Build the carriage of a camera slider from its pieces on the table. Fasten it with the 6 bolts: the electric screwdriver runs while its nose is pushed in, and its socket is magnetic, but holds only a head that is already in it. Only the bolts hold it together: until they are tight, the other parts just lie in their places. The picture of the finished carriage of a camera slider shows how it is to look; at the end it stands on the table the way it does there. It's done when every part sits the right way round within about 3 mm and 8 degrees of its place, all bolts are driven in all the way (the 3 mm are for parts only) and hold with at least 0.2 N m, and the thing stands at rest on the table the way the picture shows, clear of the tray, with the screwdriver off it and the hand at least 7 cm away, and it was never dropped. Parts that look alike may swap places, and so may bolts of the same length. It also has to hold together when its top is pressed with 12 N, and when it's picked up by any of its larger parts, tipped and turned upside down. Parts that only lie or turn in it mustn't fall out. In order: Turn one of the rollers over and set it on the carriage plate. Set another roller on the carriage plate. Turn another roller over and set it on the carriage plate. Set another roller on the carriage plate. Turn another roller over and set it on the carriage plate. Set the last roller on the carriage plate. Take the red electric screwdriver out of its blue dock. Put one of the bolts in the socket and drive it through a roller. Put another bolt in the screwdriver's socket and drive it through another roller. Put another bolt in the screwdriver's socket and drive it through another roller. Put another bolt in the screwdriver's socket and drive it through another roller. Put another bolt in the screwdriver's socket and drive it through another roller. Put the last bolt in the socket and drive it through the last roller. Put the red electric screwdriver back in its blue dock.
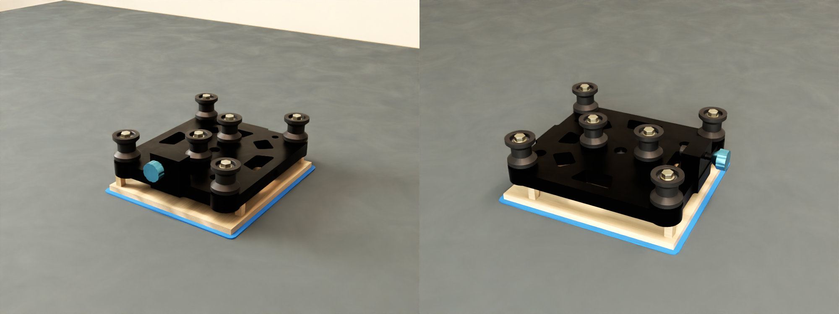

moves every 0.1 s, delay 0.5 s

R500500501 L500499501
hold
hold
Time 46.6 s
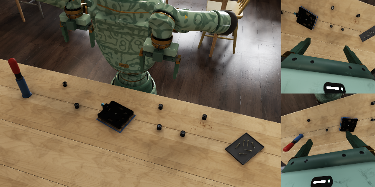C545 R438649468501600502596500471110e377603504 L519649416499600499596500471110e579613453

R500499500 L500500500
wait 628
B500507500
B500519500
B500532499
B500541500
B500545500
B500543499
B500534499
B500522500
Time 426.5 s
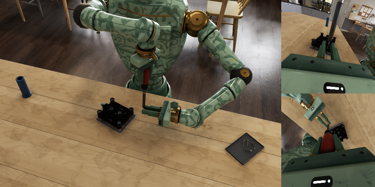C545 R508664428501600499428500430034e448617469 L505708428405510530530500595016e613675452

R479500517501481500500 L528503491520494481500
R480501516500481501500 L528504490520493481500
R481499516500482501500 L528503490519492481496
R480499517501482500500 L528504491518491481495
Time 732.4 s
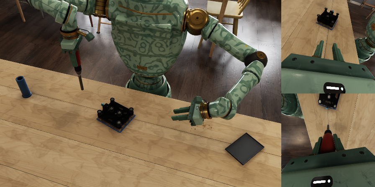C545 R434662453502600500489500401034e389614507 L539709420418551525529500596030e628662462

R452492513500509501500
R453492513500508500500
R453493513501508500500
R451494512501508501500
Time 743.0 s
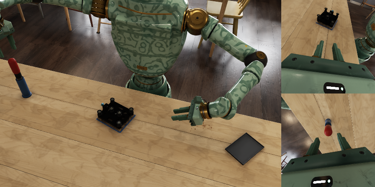C545 R356666472501600499455500410058e376625539 L539709420418551525529500596030e628662462

done
